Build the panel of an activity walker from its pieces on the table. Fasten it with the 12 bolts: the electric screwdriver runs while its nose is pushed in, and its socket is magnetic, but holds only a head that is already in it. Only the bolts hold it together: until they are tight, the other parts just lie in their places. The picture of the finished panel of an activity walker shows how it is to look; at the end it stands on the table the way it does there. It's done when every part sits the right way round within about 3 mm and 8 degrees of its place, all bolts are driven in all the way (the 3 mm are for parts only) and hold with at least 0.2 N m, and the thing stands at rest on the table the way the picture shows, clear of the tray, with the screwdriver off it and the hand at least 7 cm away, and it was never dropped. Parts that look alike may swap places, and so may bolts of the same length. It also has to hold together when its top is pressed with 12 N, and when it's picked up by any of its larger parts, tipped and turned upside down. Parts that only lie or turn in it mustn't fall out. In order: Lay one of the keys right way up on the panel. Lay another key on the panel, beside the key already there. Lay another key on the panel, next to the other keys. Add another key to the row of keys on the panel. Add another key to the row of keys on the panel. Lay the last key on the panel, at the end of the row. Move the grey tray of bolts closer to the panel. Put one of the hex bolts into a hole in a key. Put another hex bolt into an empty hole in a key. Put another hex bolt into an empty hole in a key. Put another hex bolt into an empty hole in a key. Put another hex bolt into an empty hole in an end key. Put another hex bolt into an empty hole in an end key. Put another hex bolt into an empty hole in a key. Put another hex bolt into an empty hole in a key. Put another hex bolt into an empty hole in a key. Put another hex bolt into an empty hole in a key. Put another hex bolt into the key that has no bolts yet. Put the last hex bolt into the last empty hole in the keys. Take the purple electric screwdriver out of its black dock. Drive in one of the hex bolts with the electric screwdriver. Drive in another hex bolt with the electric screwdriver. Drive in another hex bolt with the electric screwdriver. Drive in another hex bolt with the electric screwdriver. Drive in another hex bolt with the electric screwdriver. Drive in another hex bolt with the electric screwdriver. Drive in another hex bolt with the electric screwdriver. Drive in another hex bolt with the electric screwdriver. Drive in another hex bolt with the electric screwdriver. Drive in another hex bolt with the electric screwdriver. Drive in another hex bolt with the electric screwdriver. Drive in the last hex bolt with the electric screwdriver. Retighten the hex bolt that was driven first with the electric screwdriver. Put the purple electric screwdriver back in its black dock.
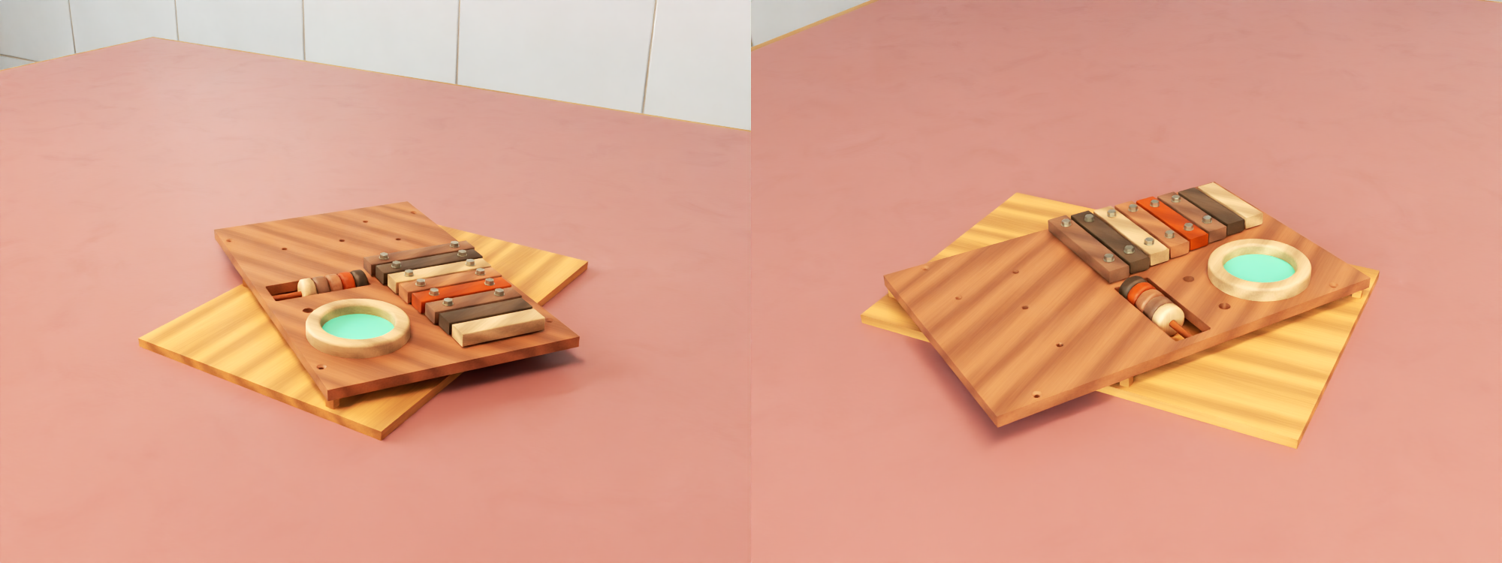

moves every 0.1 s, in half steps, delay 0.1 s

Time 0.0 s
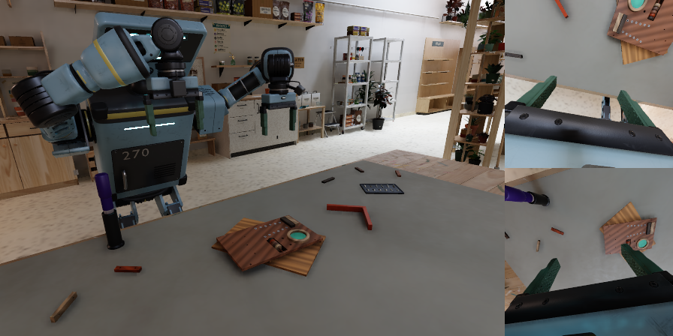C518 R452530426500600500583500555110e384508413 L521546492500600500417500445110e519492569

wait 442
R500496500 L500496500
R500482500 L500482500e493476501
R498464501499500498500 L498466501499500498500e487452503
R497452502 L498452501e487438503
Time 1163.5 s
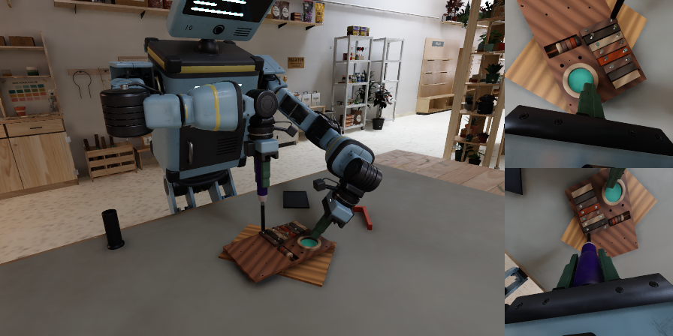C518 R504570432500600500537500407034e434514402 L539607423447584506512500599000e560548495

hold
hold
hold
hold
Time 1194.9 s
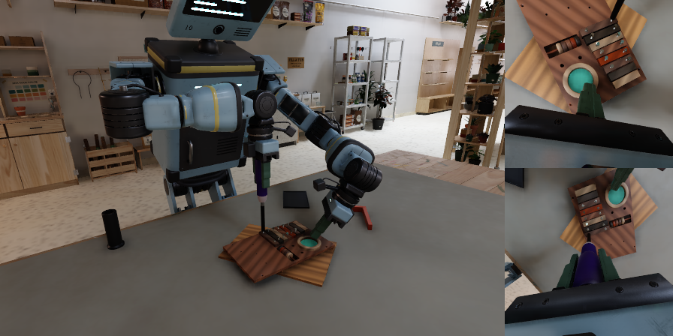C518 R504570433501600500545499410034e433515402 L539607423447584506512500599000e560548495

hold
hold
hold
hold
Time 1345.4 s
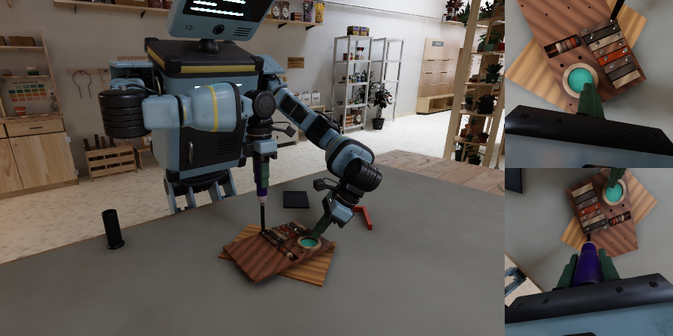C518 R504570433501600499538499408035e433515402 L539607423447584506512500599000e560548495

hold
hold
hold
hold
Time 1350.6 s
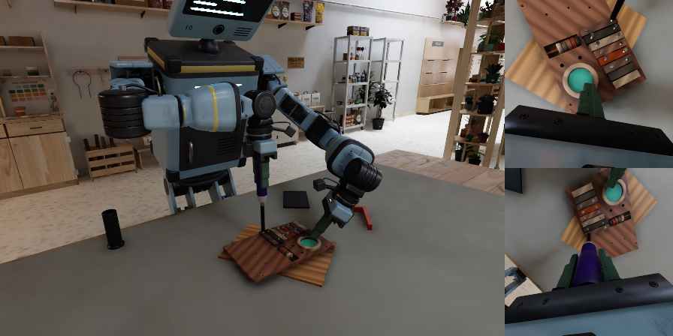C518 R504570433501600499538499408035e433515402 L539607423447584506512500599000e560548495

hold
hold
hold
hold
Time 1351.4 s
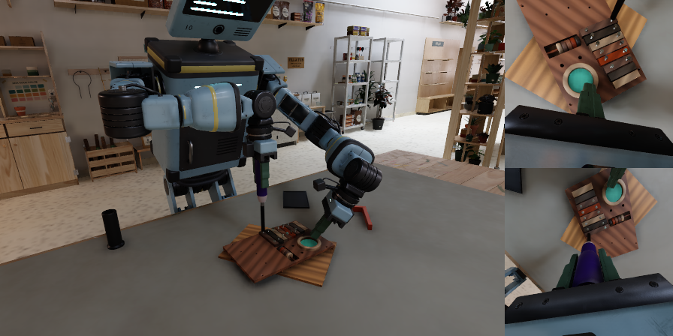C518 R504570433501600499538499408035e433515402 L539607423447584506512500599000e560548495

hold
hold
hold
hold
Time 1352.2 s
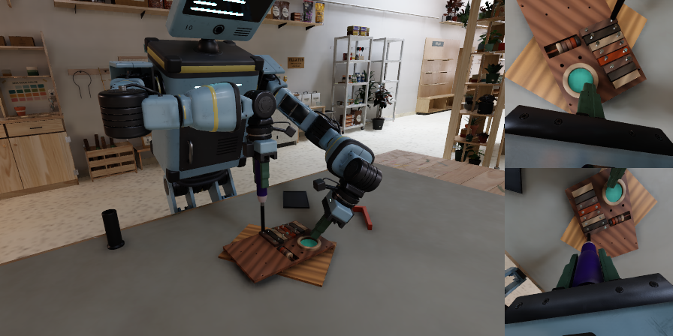C518 R504570433501600499538499408035e433515402 L539607423447584506512500599000e560548495

hold
hold
hold
hold
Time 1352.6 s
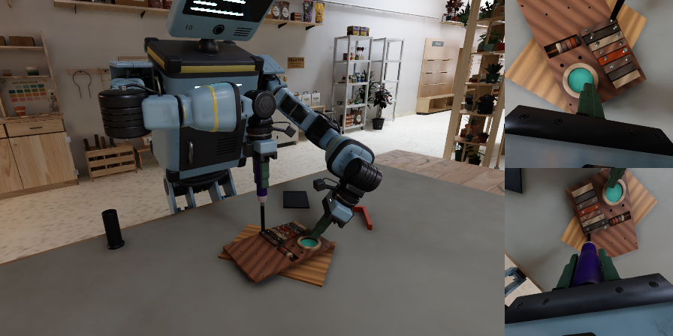C518 R504570433501600499538499408035e433515402 L539607423447584506512500599000e560548495

hold
hold
hold
hold
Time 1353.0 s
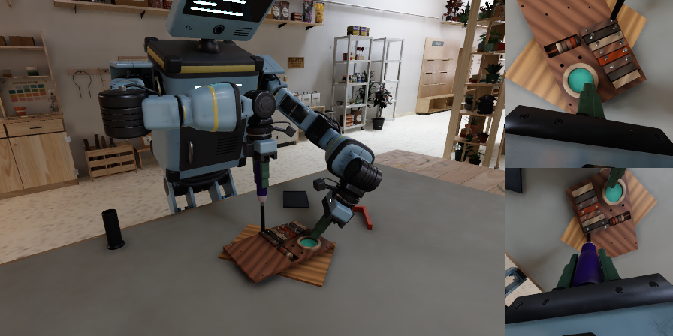C518 R504570433501600499538499408035e433515402 L539607423447584506512500599000e560548495

hold
hold
hold
hold
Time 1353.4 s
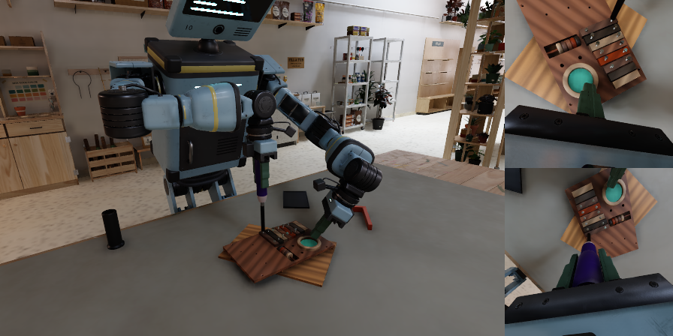C518 R504570433501600499538499408035e433515402 L539607423447584506512500599000e560548495

hold
hold
hold
hold
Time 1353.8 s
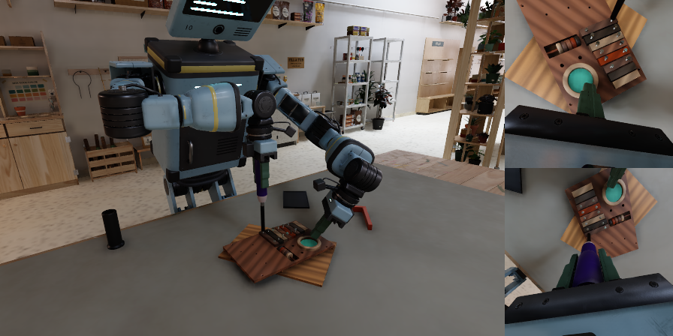C518 R504570433501600499538499408035e433515402 L539607423447584506512500599000e560548495

hold
hold
hold
hold
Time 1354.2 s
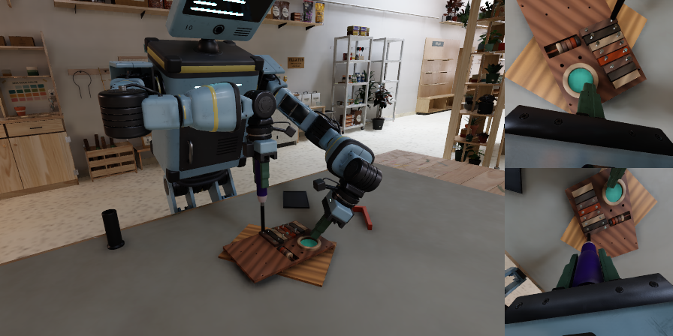C518 R504570433501600499538499408035e433515402 L539607423447584506512500599000e560548495

hold
hold
hold
hold
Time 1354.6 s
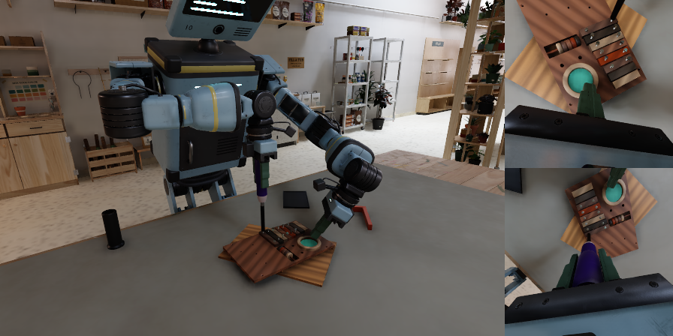C518 R504570433501600499538499408035e433515402 L539607423447584506512500599000e560548495

hold
hold
R500502497
hold
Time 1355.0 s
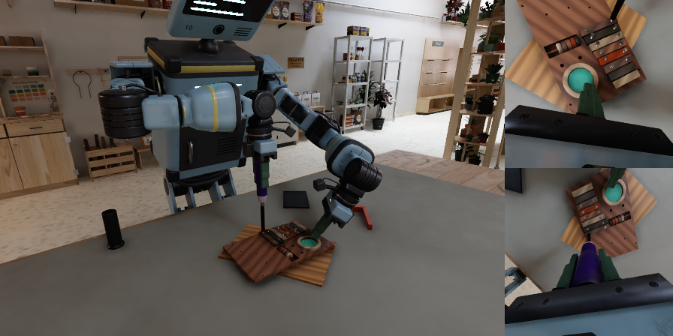C518 R504570433501600500538499408035e433515402 L539607423447584506512500599000e560548495

hold
hold
hold
R503500498
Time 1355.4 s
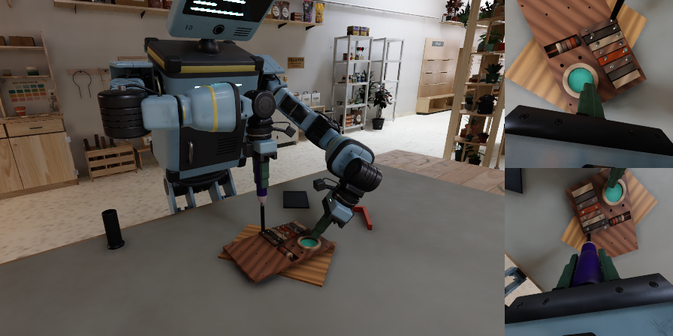C518 R504570432501600500538499408035e432515402 L539607423447584506512500599000e560548495

hold
R503500500
hold
hold
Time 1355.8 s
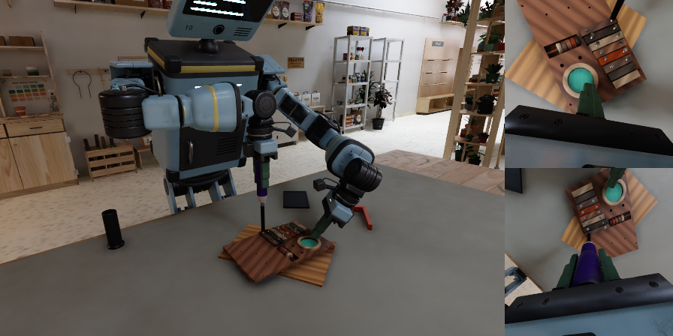C518 R504570433501600499538499407035e433515402 L539607423447584506512500599000e560548495

R500502500
hold
R499500498
hold
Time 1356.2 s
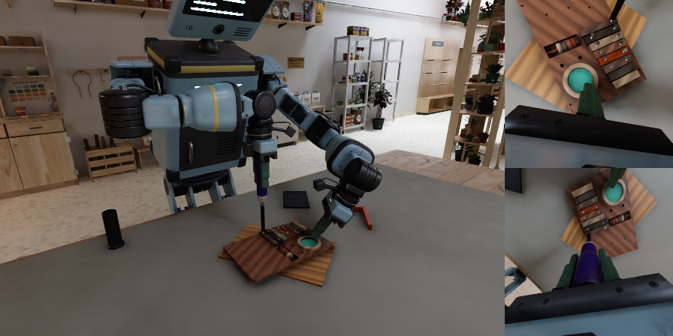C518 R504570433501600499538499408035e433515402 L539607423447584506512500599000e560548495

hold
R500500497
hold
hold
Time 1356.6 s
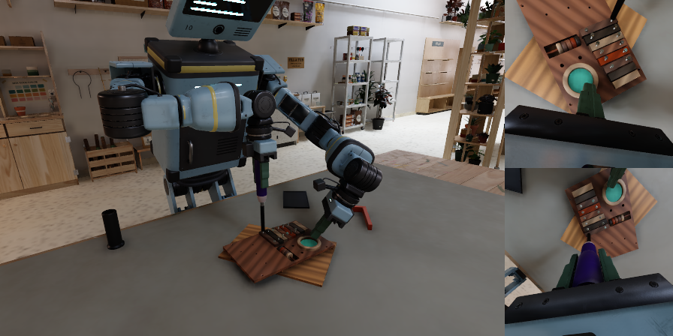C518 R504570432501600500538499408035e432515402 L539607423447584506512500599000e560548495

R502502496
hold
R503502498
R503502500
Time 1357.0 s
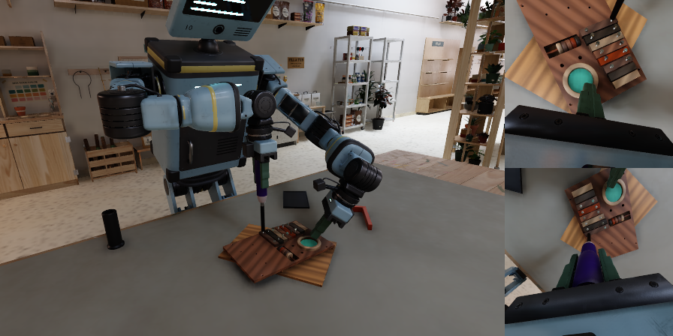C518 R504570432501600500538500408035e432515402 L539607423447584506512500599000e560548495

R503502500
R503502500
hold
R501502502
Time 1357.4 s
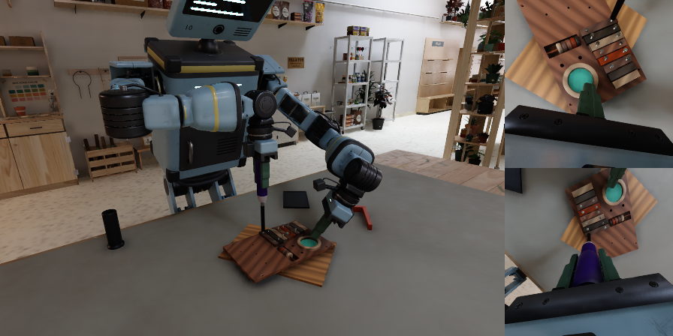C518 R504570433501600500538499408035e433515402 L539607423447585506512500599000e560548495

hold
R500502500
R499502498
hold
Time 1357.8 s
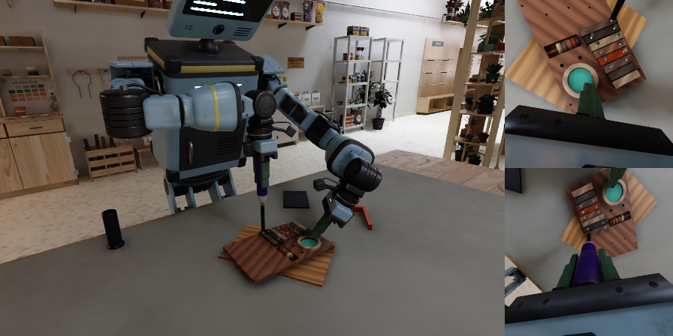C518 R504570433501600499538499408035e433515402 L539607423447584506512500599000e560548495

R498502497
hold
R500502497
R503502498
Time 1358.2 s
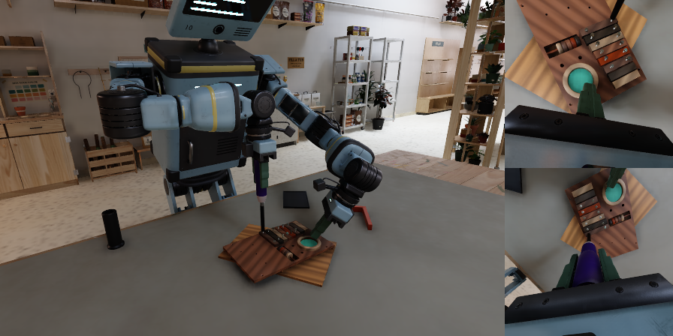C518 R503570433502600500538499408035e432515401 L539607423447584506512500599000e560548495

hold
R502502499
hold
hold
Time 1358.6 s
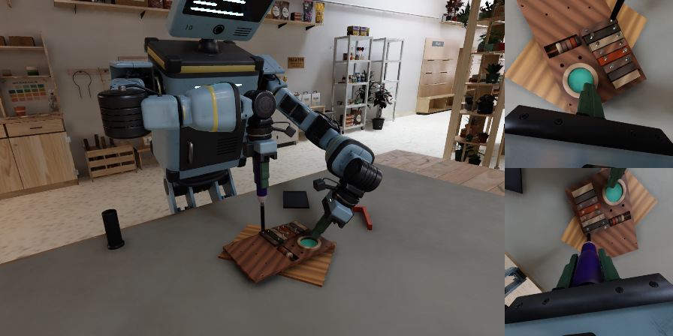C518 R504570432501600500538499408035e432515402 L539607423447584506512500599000e560548495

hold
hold
hold
hold
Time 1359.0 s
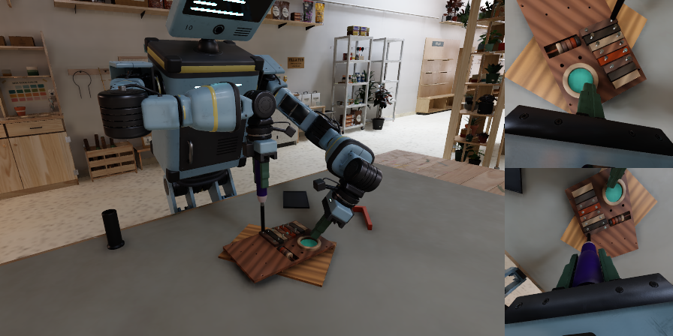C518 R504570433501600500538499408035e432515402 L539607423447584506512500599000e560548495

hold
hold
hold
hold
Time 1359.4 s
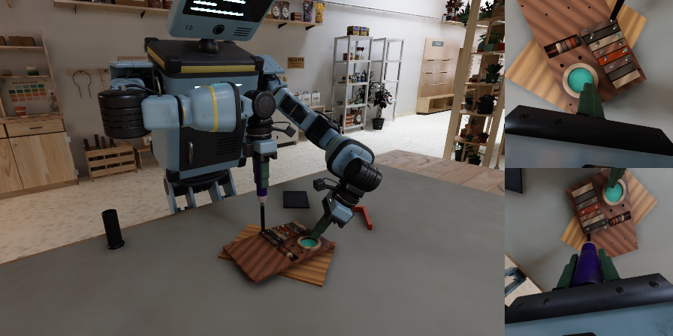C518 R504570433501600500538499408035e432515402 L539607423447584506512500599000e560548495

hold
hold
hold
hold
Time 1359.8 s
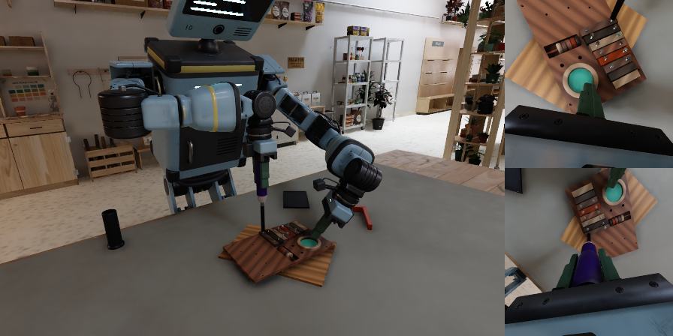C518 R504570433501600500538499408035e432515402 L539607423447584506512500599000e560548495

hold
hold
hold
hold
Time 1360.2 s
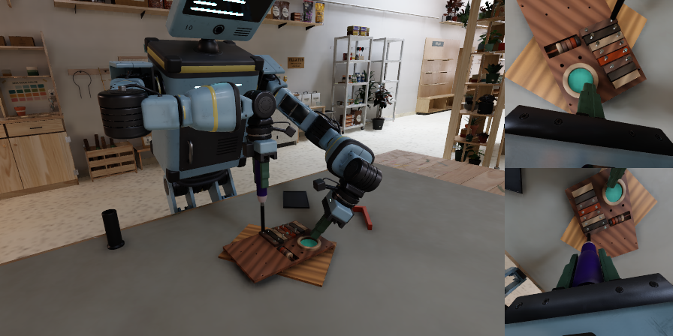C518 R504570433501600500538499408035e432515402 L539607423447584506512500599000e560548495

hold
hold
hold
hold
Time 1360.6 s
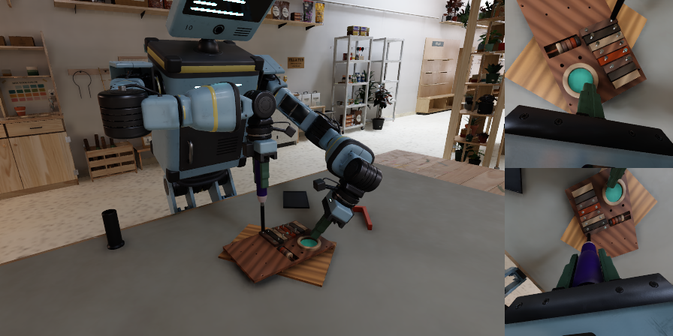C518 R504570432501600500538499408035e432515402 L539607423447584506512500599000e560548495

hold
hold
hold
hold
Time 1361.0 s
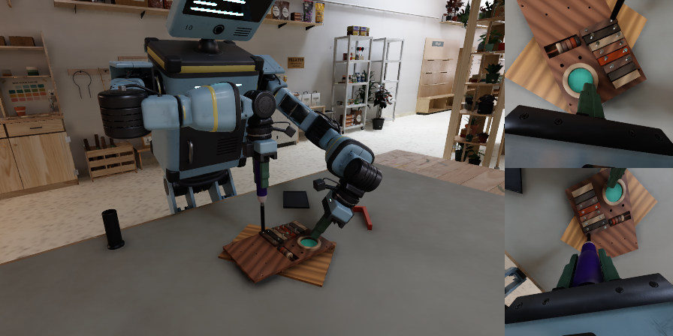C518 R504570432501600500538499408035e432515402 L539607423447584506512500599000e560548495

hold
hold
hold
hold
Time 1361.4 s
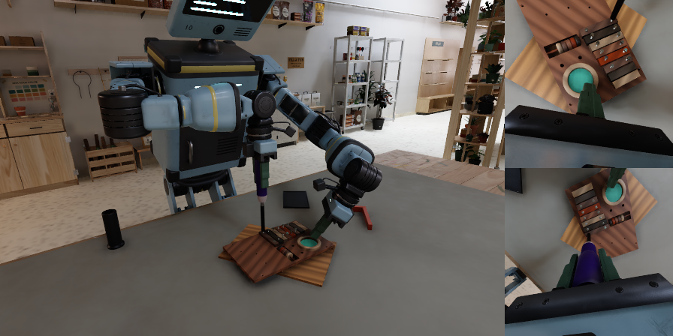C518 R504570432501600500538499408035e432515402 L539607423447584506512500599000e560548495

hold
hold
hold
hold
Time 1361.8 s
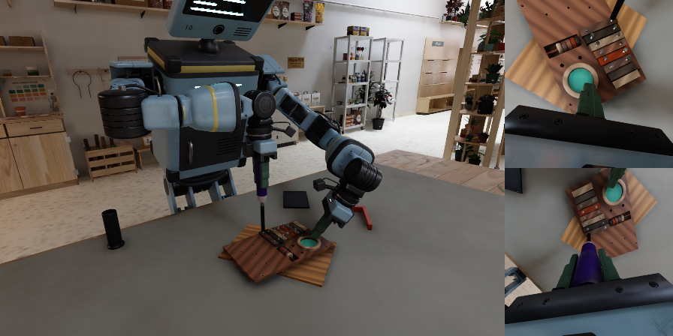C518 R504570432501600500538499408035e432515402 L539607423447584506512500599000e560548495

hold
hold
hold
hold
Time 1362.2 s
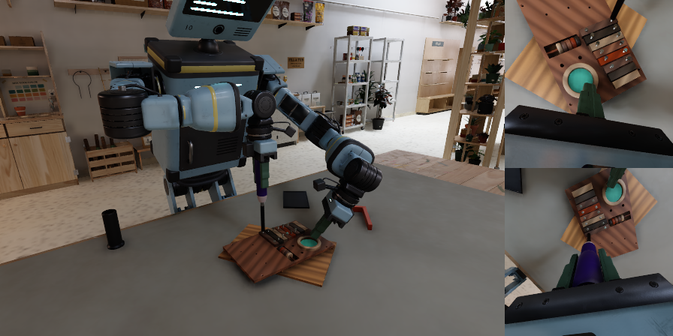C518 R504570432501600500538499408035e432515402 L539607423447584506512500599000e560548495

hold
hold
hold
hold
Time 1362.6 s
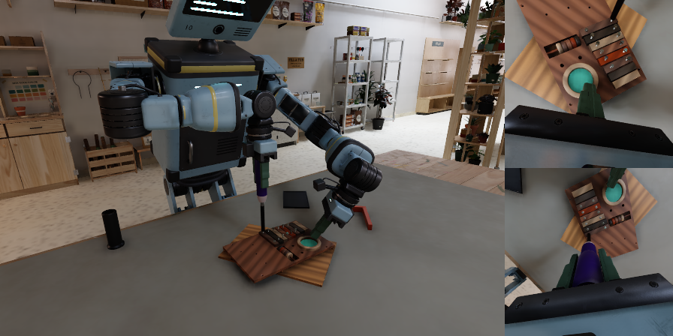C518 R504570433501600500538499408035e432515402 L539607423447584506512500599000e560548495

hold
hold
hold
hold
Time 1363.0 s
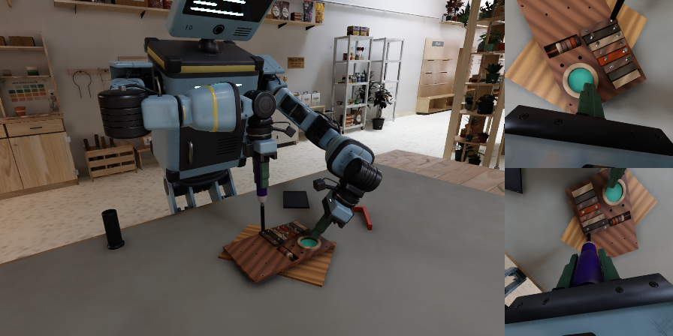C518 R504570433501600500538499408035e432515402 L539607423447584506512500599000e560548495

hold
hold
hold
hold
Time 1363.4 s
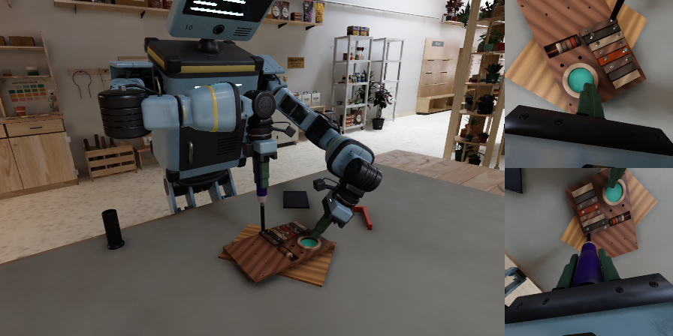C518 R504570432501600500538499408035e432515402 L539607423447584506512500599000e560548495

hold
hold
hold
hold
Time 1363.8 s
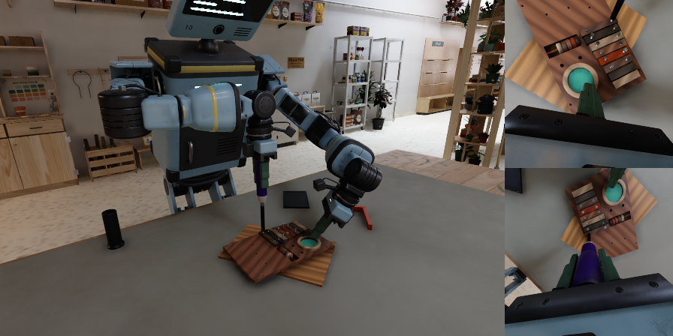C518 R504570432501600500538499408035e432515402 L539607423447584506512500599000e560548495

hold
hold
hold
hold
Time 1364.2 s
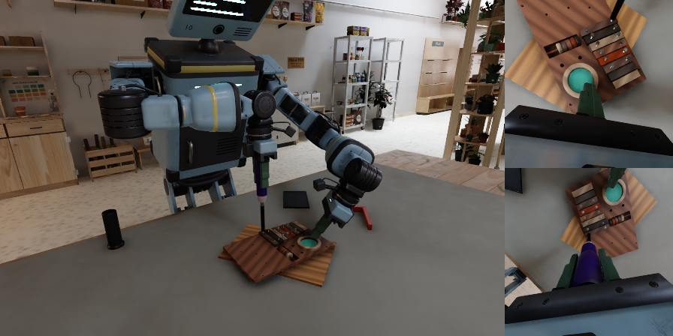C518 R504570432501600500538499408035e432515402 L539607423447584506512500599000e560548495

hold
hold
hold
hold
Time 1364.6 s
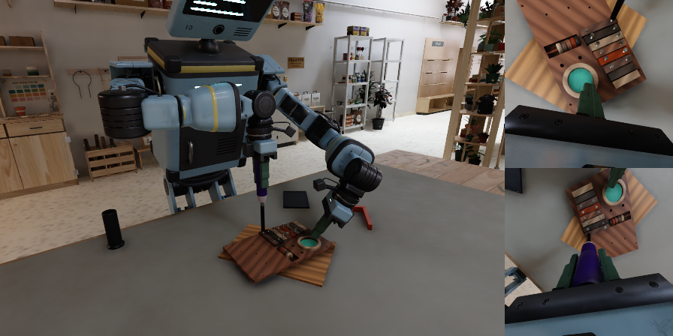C518 R504570432501600500538499408035e432515402 L539607423447584506512500599000e560548495

hold
hold
hold
hold
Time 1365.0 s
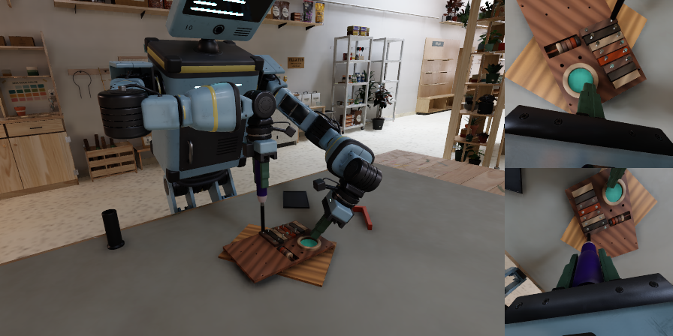C518 R504570432501600500538499408035e432515402 L539607423447584506512500599000e560548495

hold
hold
hold
hold
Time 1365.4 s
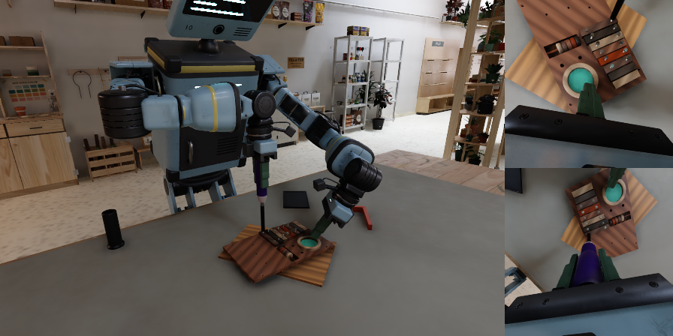C518 R504570432501600500538499408035e432515402 L539607423447584506512500599000e560548495

hold
hold
hold
hold
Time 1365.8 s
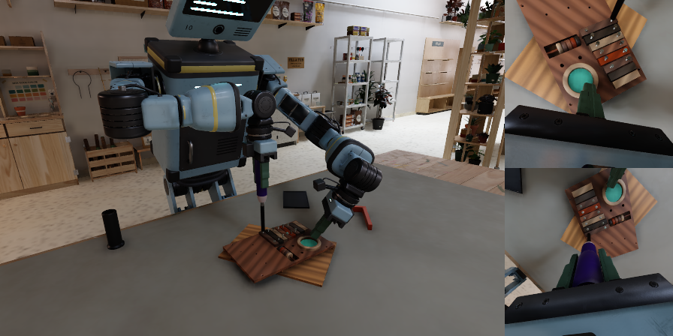C518 R504570432501600500538499408035e432515402 L539607423447584506512500599000e560548495

hold
hold
hold
hold
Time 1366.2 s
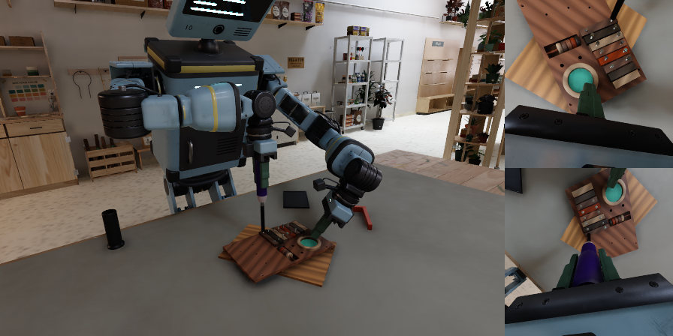C518 R504570432501600500538499408035e432515402 L539607423447584506512500599000e560548495

hold
hold
hold
hold
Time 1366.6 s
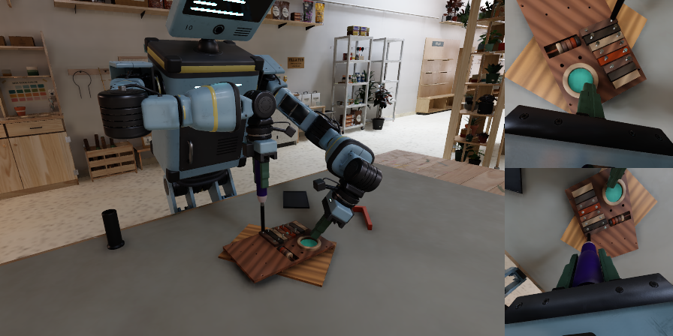C518 R504570432501600500538499408035e432515402 L539607423447584506512500599000e560548495

hold
hold
hold
hold
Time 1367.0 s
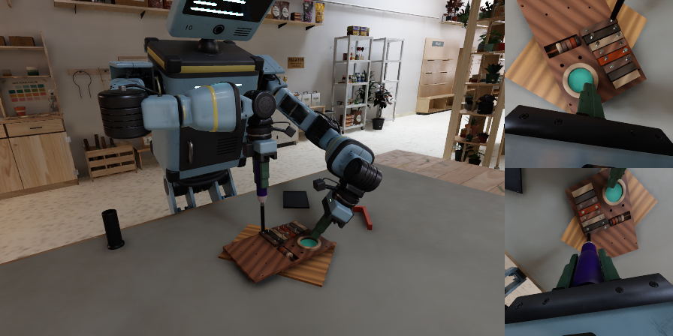C518 R504570433501600500538499408035e432515402 L539607423447584506512500599000e560548495

hold
hold
hold
hold
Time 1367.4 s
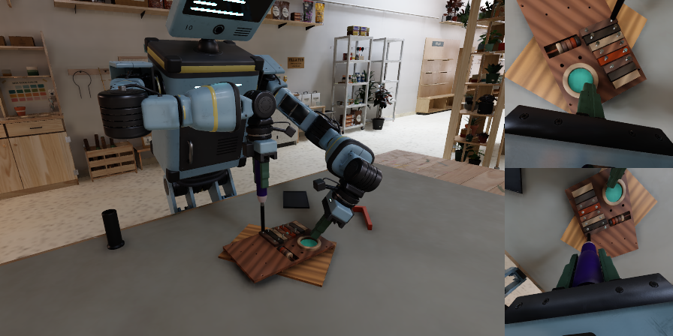C518 R504570433501600500538499408035e432515402 L539607423447584506512500599000e560548495

hold
hold
hold
hold
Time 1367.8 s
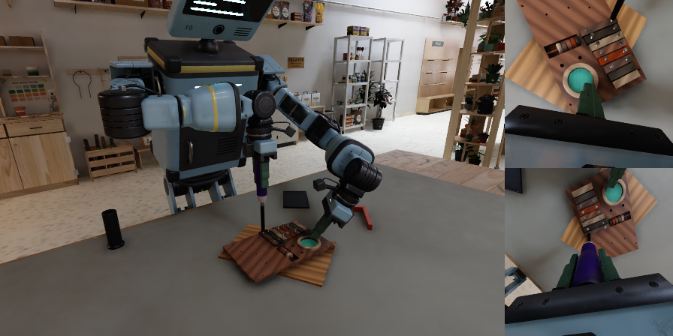C518 R504570432501600500538499408035e432515402 L539607423447584506512500599000e560548495

hold
hold
hold
hold
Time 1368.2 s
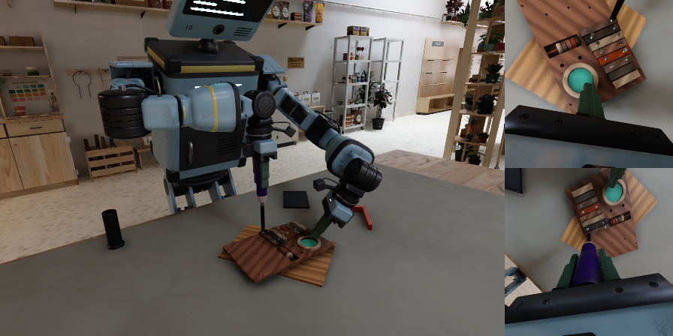C518 R504570432501600500538499408035e432515402 L539607423447584506512500599000e560548495

hold
hold
hold
hold
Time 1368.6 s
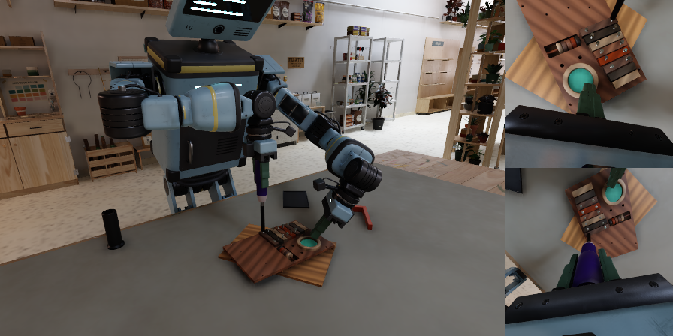C518 R504570432501600500538499408035e432515402 L539607423447584506512500599000e560548495

hold
hold
hold
hold
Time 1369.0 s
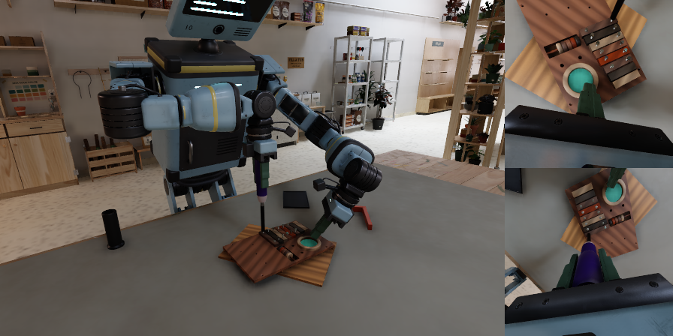C518 R504570432501600500538499408035e432515402 L539607423447584506512500599000e560548495

hold
hold
hold
hold
